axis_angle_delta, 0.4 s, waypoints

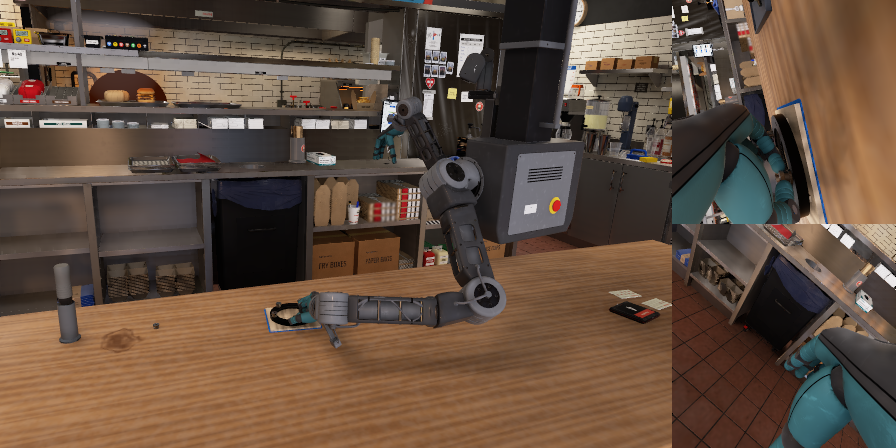R 597 13 373, 0 0 -100, 100 -1 0, 96, tips 15 -12 123, 21 106 124, 4 106 125, -13 107 122. L 180 621 26, 72 49 -48, -56 83 0, 3, tips 18 -35 106, 18 -60 108, 7 -45 63, -10 -43 56. Base. Camera -889 1178 623, 81 -52 -27, -53 -85 3

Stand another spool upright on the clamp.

right position: 0.0 0.0 0.0
left position: 0.0 0.0 0.0; gripper: 1.0; thumb: 0.0 0.6 0.0; index: 0.0 -0.6 0.0; middle: 0.0 0.0 0.0; ring: 0.0 0.0 0.0
base: 0.0 0.0 0.0
